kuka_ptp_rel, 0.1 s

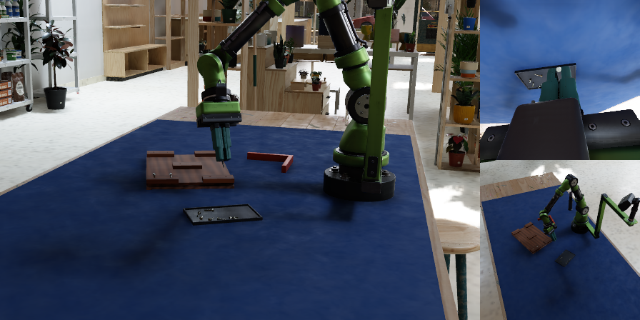R joints -8 19 1 118 9 67 30, 307 132 97, -22 35 -91, -84 -54 -1, 6. Camera -34 1545 434, 20 -95 -23, -98 -21 2

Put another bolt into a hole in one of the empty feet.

PTP_REL {A1 -1.11, A2 -0.56, A3 -1.73, A4 -0.60, A5 -4.65, A6 -2.30, A7 2.94}
GRIP(0.0)
